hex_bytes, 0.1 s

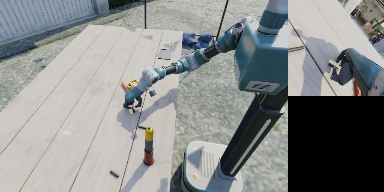R -65 765 713, 1 100 1, -97 1 -26, 9, tips 18 30 107, 18 64 108, 7 43 74, -10 40 66, -22 39 59. Base. Camera 1538, 0 69 73, 100 1 0

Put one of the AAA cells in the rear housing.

80B7FC822800800800E7B800800800800800800800800800800800800800800800800800800
